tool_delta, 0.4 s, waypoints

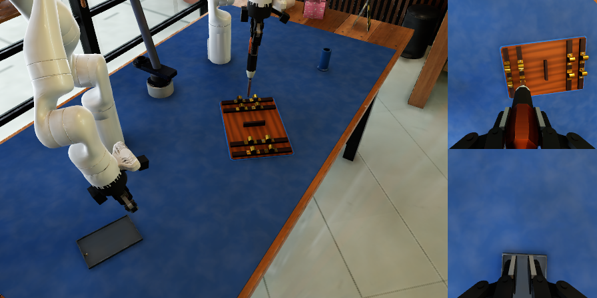R -240 756 583, 18 97 16, 61 2 -79, 14. L 98 597 1099, -7 100 -5, 1 -5 -100, 30. Camera 1617, 0 70 72, 100 0 0

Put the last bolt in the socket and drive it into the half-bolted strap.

R411502500498481503500 L505462525508506527470
